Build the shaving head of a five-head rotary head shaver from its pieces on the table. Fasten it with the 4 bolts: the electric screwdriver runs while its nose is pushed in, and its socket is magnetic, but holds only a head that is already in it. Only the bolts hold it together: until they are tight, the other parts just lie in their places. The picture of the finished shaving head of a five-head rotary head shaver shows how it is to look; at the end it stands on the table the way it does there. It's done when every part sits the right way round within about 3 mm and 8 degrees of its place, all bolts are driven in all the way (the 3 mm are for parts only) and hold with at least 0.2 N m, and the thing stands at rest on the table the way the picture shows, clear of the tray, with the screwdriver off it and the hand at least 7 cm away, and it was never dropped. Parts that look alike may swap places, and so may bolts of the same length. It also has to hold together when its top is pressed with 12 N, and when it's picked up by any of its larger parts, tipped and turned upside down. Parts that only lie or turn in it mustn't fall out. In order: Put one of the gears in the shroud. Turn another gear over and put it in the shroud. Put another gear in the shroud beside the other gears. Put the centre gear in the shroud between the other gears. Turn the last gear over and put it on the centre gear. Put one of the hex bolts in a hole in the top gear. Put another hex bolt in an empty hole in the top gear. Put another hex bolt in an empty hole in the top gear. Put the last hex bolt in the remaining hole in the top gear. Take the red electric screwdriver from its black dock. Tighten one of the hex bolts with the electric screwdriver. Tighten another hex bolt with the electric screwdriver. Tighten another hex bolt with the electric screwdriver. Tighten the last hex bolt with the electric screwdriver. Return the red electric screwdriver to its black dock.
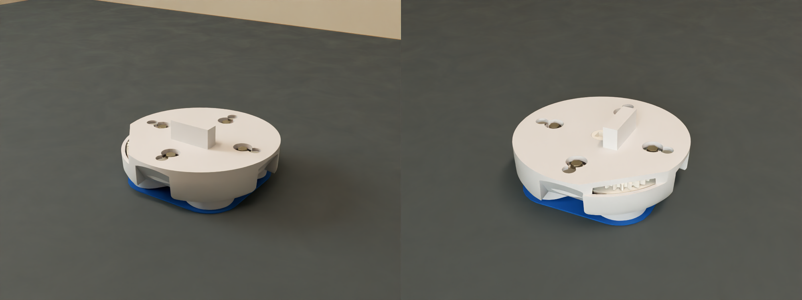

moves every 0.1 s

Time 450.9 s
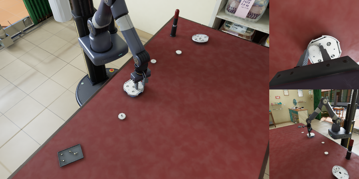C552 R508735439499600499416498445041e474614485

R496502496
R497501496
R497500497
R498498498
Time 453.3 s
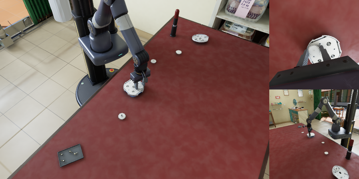C552 R508735439500600498416499445041e473614486

R498502501
R499502501
R500502501
R501502501
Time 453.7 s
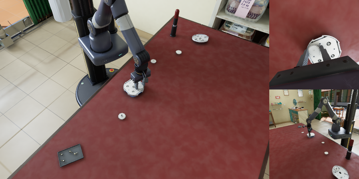C552 R508735439498600498416497446041e474614486

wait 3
R500502501
R500502502
hold
R499502503
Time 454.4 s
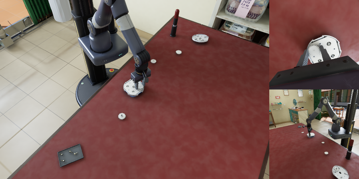C552 R508735439498600497416497446041e474614486

R499502504
R499502505
R499502506
R499502507
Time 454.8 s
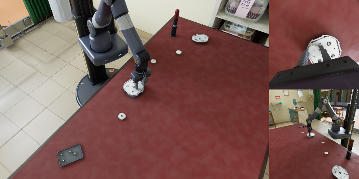C552 R508735439498600496416496446041e474614486

R499502506
R499502504
R499502502
R499503501
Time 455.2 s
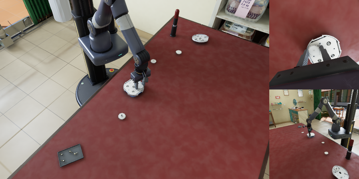C552 R508735439498600497416497446041e474614486

R499502500
R499502499
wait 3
R499502500
hold
